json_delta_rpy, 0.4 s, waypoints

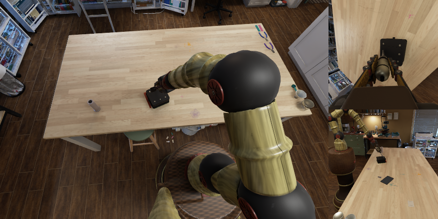R 547 169 201, 45 22 -86, -79 -36 -50, 32. Base. Camera 36 188 979, 42 -4 -91, -9 -100 0

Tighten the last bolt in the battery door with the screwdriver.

{"arm": {"position": {"x": -3.7, "y": -2.3, "z": 6.0}, "rotation": {"roll": 0.2, "pitch": -0.2, "yaw": 0.0}, "grip": 0.00}}
